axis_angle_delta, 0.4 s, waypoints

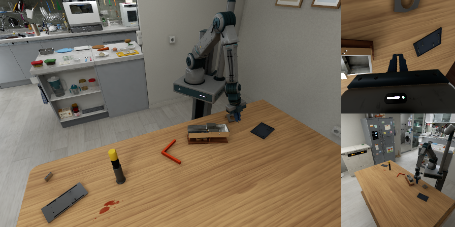R 243 417 116, -9 30 -95, -77 58 26, 6. Base. Camera 1205 577 811, -66 -47 -59, -57 82 -2

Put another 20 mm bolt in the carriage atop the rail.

position: 8.8 -6.7 2.7; rotation: -0.87 0.39 -0.28 28.2; gripper: 0.0
base: 0.0 0.0 0.0
